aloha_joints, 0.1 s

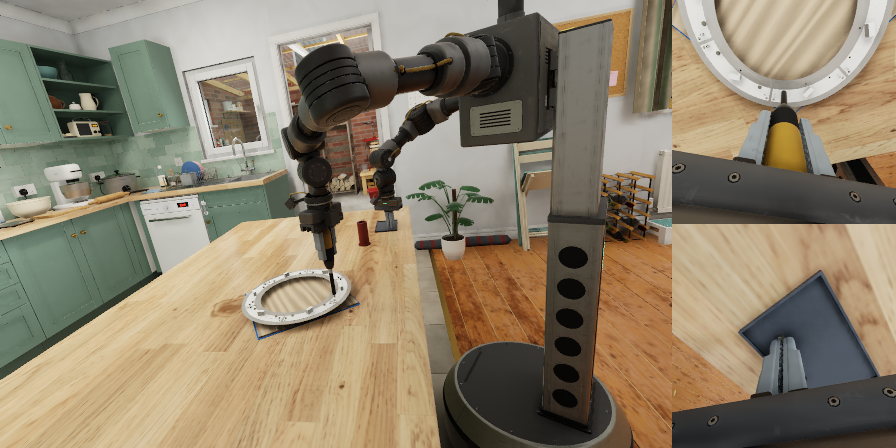R joints 77 1 -121 66 -59 -1 -117, 535 -84 16, 0 -6 -100, 100 10 0, 2. L joints 80 79 -100 114 -73 -10 -56, 358 509 147, 0 0 -100, 0 -100 0, 30. Torso joints 804. Base. Camera -186 1061 440, 65 -71 -28, -76 -63 -15
[1.395, 1.377, -1.742, 1.988, -1.266, -0.172, -0.983, 0.27, 1.350, 0.010, -2.119, 1.153, -1.032, -0.014, -2.036, 0.02, 0.804, 0.000, 0.000, 0.000]

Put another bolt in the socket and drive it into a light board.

[1.398, 1.379, -1.739, 1.998, -1.274, -0.171, -0.974, 0.01, 1.365, 0.049, -2.096, 1.214, -1.019, -0.032, -2.018, 0.00, 0.804, 0.000, 0.000, 0.000]
